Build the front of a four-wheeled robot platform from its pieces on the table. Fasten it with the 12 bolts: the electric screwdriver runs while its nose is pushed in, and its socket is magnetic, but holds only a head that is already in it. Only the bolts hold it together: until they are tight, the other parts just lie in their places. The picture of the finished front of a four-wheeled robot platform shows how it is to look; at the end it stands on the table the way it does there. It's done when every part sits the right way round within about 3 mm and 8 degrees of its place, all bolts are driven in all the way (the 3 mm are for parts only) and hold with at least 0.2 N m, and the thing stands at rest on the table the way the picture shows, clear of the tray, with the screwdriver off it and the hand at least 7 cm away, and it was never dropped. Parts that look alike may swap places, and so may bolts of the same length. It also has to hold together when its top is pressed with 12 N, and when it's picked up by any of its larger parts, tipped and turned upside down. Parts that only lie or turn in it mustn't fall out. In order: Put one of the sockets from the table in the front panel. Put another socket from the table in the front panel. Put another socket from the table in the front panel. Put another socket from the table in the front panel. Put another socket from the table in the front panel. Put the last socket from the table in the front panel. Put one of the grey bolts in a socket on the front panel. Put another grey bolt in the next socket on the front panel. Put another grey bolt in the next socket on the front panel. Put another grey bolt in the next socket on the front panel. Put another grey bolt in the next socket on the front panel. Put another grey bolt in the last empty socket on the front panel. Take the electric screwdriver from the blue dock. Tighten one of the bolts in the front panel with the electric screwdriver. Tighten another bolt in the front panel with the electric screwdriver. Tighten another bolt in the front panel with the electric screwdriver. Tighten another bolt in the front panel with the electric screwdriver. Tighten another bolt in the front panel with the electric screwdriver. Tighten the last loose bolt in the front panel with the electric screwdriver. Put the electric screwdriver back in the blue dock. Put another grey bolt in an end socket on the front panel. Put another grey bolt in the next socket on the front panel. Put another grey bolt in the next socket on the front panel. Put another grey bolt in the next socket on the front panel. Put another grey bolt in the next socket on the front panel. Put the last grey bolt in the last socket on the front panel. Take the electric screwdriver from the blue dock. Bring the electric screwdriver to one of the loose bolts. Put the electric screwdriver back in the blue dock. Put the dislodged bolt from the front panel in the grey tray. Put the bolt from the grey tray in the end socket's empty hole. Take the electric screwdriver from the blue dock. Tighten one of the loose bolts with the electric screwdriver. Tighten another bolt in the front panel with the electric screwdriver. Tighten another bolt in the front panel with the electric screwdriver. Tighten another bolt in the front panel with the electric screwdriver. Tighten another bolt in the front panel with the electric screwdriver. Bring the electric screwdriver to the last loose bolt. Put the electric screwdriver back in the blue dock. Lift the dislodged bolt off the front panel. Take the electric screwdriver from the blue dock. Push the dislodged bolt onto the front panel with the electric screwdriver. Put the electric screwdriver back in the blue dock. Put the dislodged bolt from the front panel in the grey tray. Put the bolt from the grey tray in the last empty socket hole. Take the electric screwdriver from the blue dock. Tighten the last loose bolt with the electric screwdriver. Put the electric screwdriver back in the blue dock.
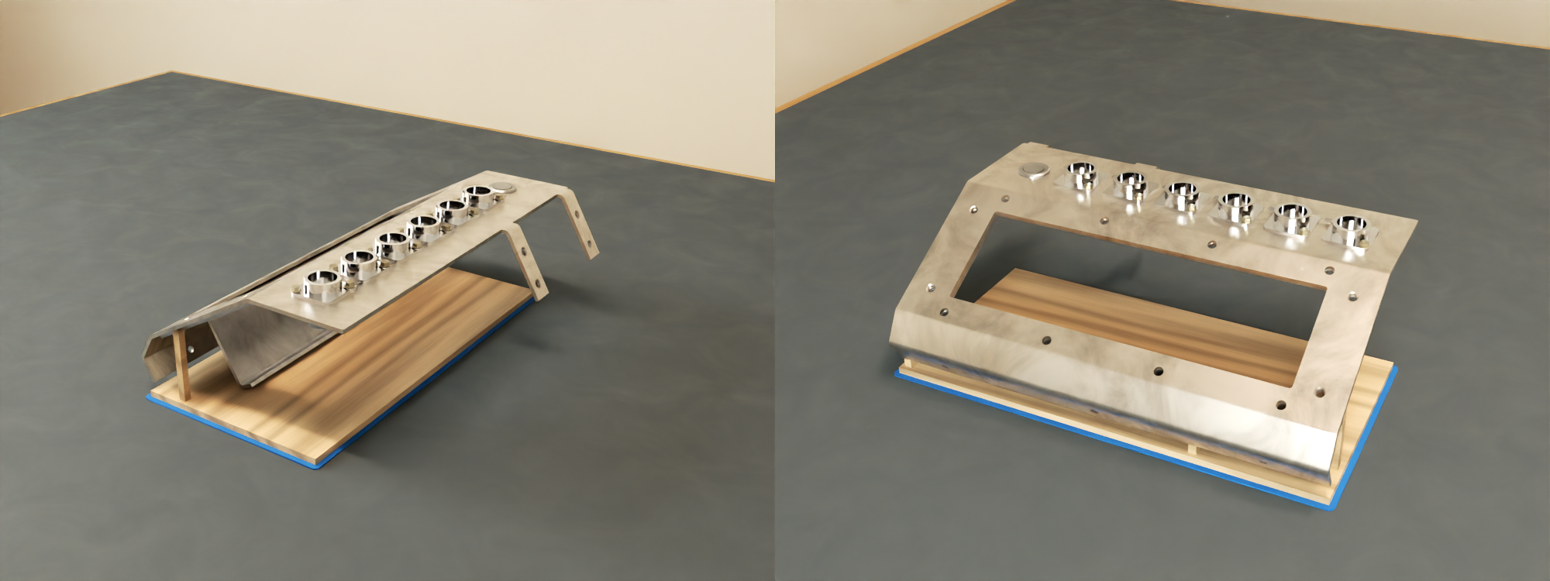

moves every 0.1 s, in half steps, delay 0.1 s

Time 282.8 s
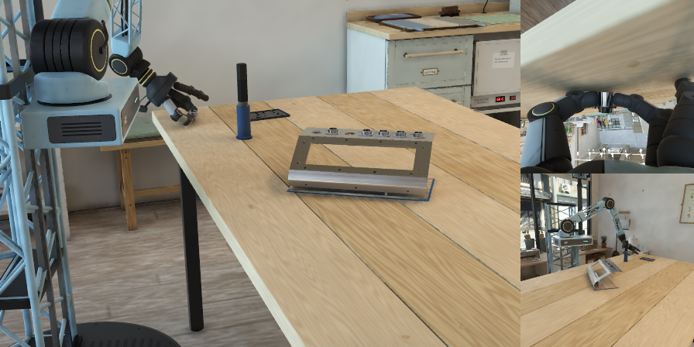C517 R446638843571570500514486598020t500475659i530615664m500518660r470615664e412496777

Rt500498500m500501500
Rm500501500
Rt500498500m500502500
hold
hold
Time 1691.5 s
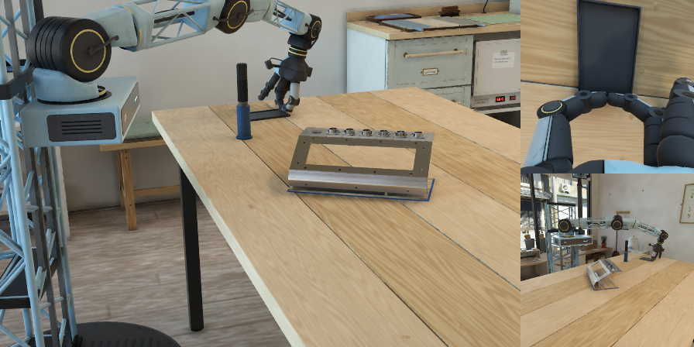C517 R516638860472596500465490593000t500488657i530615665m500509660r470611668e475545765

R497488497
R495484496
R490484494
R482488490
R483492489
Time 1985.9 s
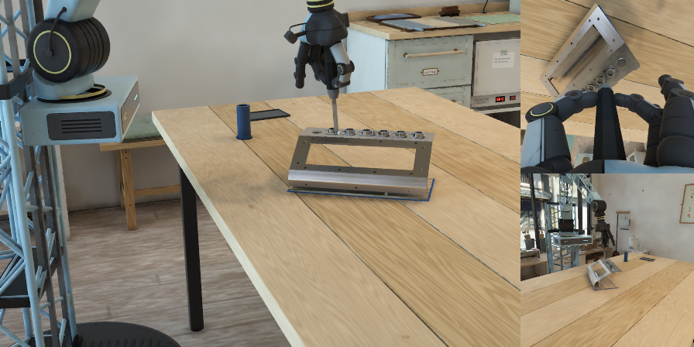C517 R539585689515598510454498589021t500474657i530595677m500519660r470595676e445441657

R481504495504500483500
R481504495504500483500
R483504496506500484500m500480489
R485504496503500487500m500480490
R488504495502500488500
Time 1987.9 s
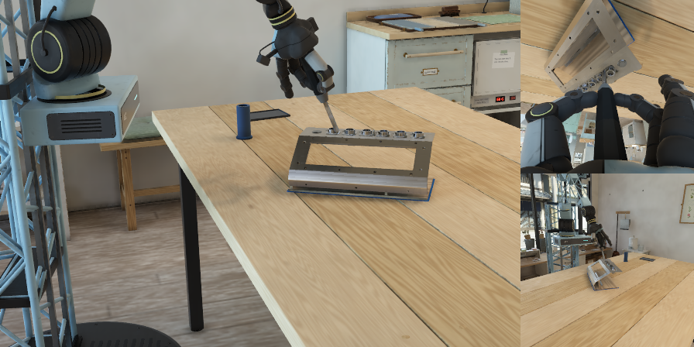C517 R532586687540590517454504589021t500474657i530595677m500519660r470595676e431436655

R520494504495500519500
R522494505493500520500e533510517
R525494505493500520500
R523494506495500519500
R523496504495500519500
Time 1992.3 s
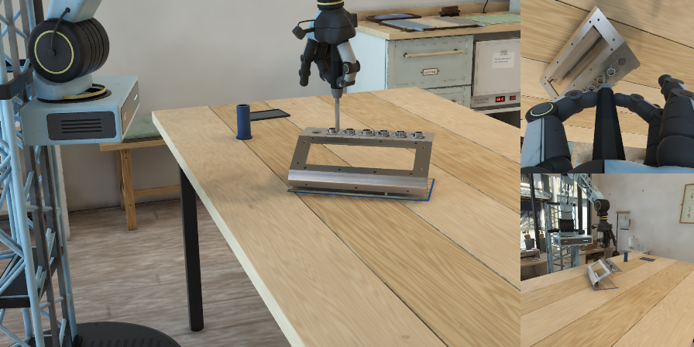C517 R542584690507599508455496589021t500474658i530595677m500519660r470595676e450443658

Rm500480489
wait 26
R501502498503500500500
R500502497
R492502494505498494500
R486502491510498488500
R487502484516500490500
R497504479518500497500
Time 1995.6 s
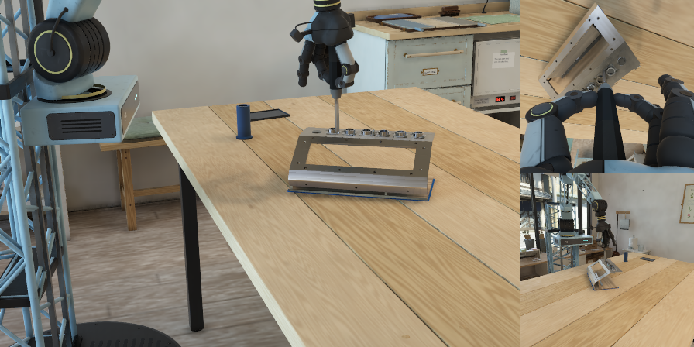C517 R541584689511599512454494589021t500474657i530595677m500519660r470595676e447442656

R510504485515500507500
R518502494508500515500
R522502502502498517500
R519502505496498517500
R515502510492498516500
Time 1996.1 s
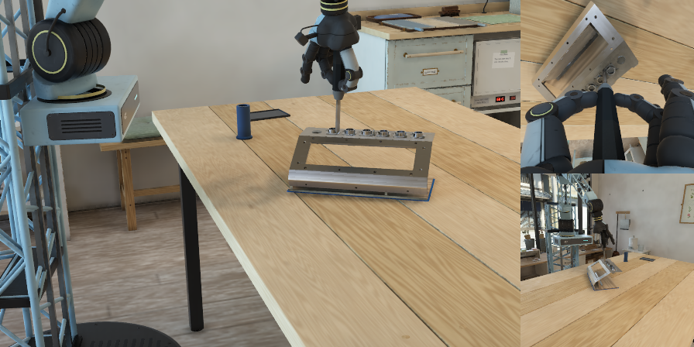C517 R543584686505597522455483587021t500474657i530595677m500519660r470595676e451445649

R515502513488500514500
R511502517485500508500
R505502519482498506500
R499502520482498500500
R496502520483500496500
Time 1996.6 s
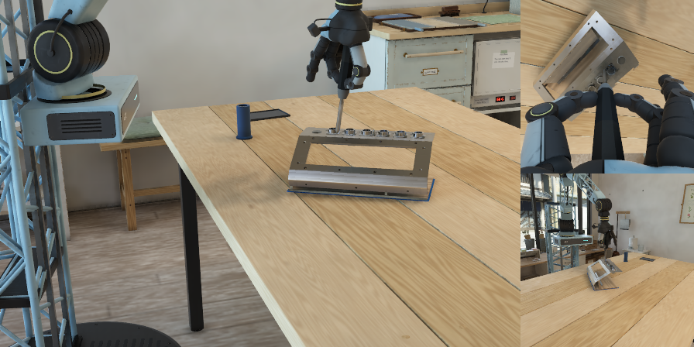C517 R546585689494599511456488589021t500474657i530595677m500519660r470595676e459448655

R489502517484500492500
R484502516485498487500
R481502510489498485500
R481500505494498482500
R480502499500498482500
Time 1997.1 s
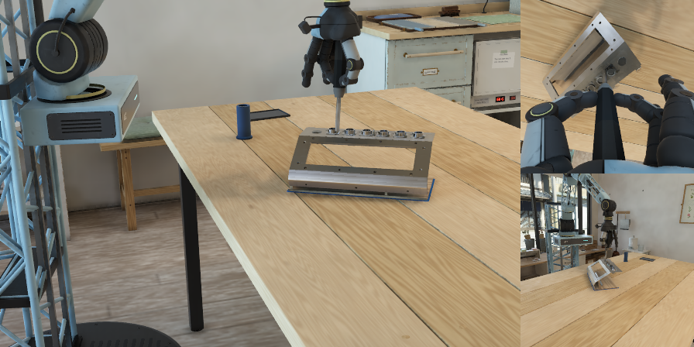C517 R543585693503600497454504589021t500474657i530595677m500519660r470595676e454445663

R480502496504500483500
R485502490509500486500
R487502487513498487500
R491502482516498490500
R494502482517498496500
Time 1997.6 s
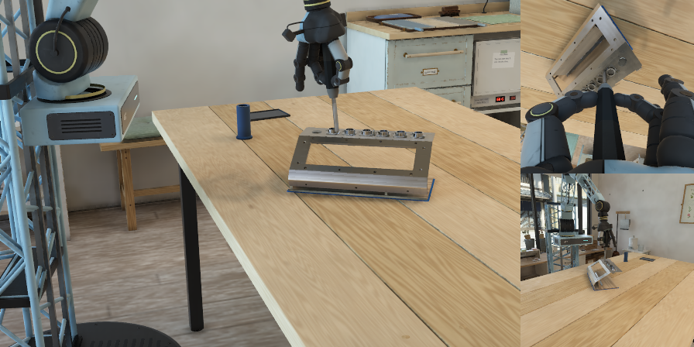C517 R539585692517598502454506589021t500474657i530595677m500519660r470595676e444440663

R501502480517500501500
R505502481517500504500
R511502483516498508500
R516502487514498512500
R520502498506500515500
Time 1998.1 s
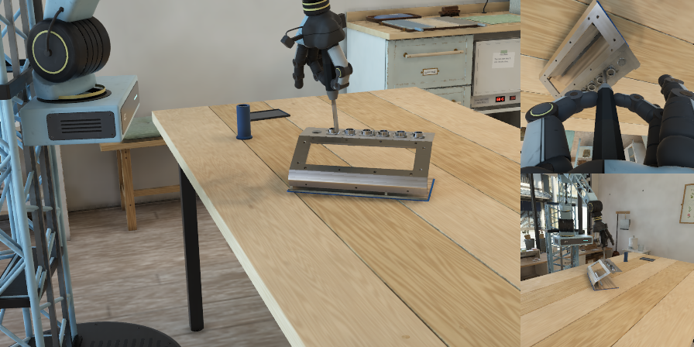C517 R539585687517597517454493588021t500474657i530595677m500519660r470595676e443441653

R518502510494500516500
R512502520485498511500
R505502522483500504500
R500502513489500501500
R501502506
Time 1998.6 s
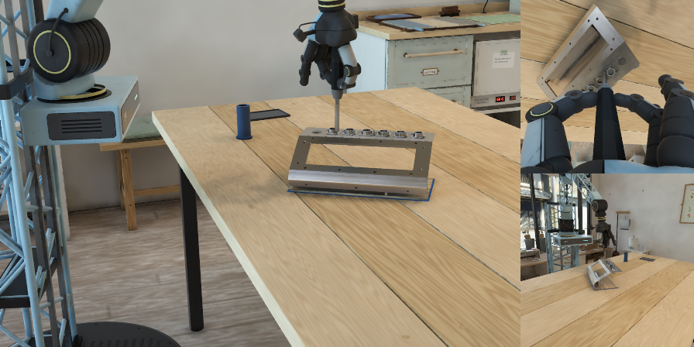C517 R542585689507599511455493589021t500474657i530595677m500519660r470595676e450443655

hold
R500502500500500500500
hold
hold
hold
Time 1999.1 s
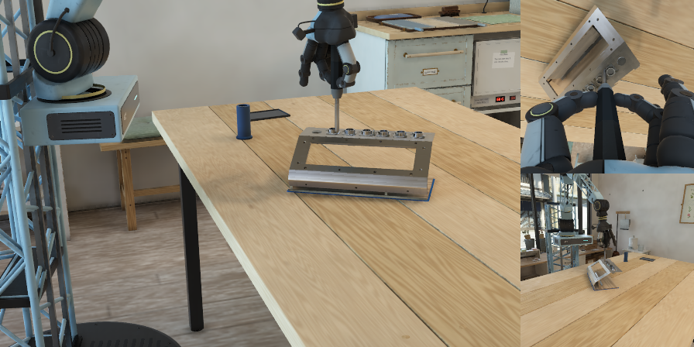C517 R542585690507599509454495589021t500474657i530595677m500519660r470595676e450443657

hold
hold
hold
hold
hold
hold
hold
hold
hold
hold
hold
hold
hold
hold
hold
hold
hold
hold
hold
hold
hold
hold
Rm500480489
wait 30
R501502498
R498500496503500500500
R499500492507500498500
R499500489511500499500
R498502483516500500500
R498502480518500500500
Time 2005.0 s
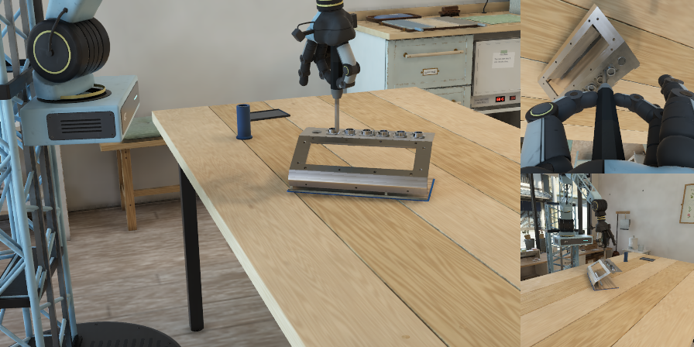C517 R542584688508599514455491589021t500474657i530595677m500519660r470595676e449443654

R497504479520500498500
R498504480520500498500
R500504482518500500500e499510460
R501504483517500498500
R502504486514500499500
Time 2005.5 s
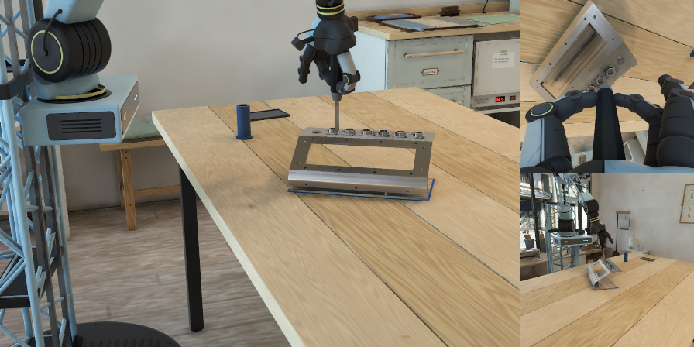C517 R541585684509595530454477586021t500474657i530595677m500519660r470595676e448445643

R499504489513500500500
R501504490511500499500
R501504490511500499500
R498504490511500499500
R498504490511500499500
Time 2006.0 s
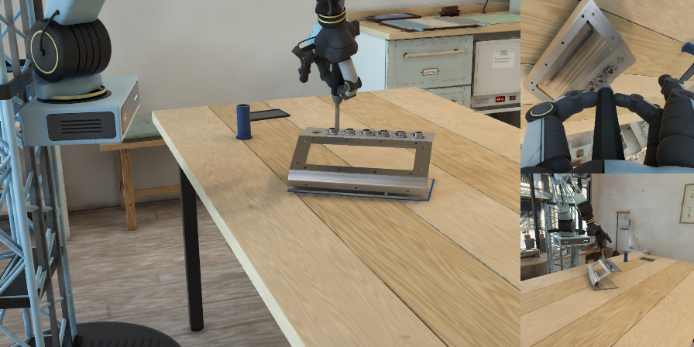C517 R541586681509591540454468583021t500474657i530595677m500519660r470595676e448447634

R499504492511500499500
R501504490511500499500
R499506489511500499500
R498504490511500499500
R498504490511500499500
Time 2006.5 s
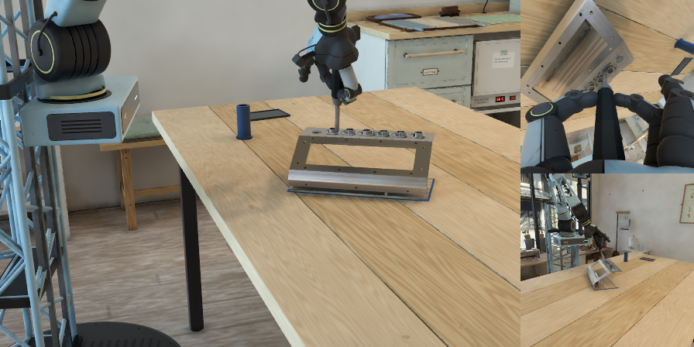C517 R541587678510586549454460579021t500474658i530595677m500519660r470595676e448451625

R501506490511500499500
R498506490511500499500
R498506490510500501500
R498502496506500499500
hold
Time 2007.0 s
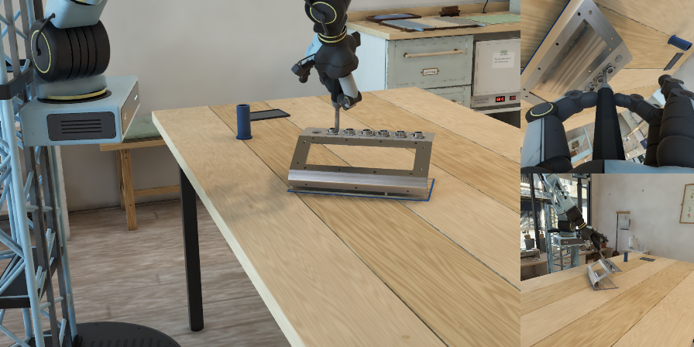C517 R540588675511581558454453575021t500474658i530595677m500519660r470595676e448455616

R501498506497500500500
R501496508492500501500
R500494516486498501500
R499492520483498502500
R502492523480500502500
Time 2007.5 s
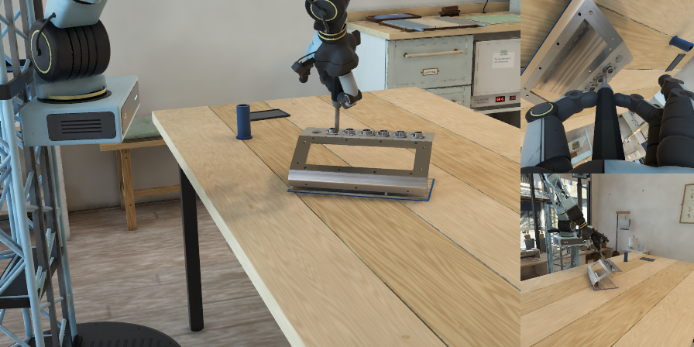C517 R541587677510584554454456577021t500474658i530595677m500519660r470595676e448453620

R503490521480502502500
R502490523479500500500
R502492523477500502500
R502492523477500502500
R504492524477500502500
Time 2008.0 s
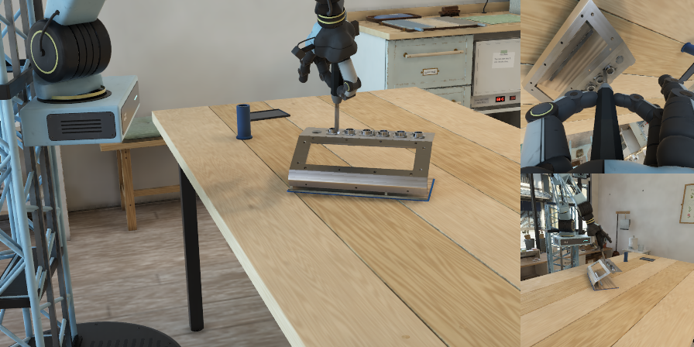C517 R541585682509592538454470584021t500474658i530595677m500519660r470595676e448447636

R504492524476500501500
R504494524477500502500
R503494521480500502500
R503496518483500502500
R502496517484500500500
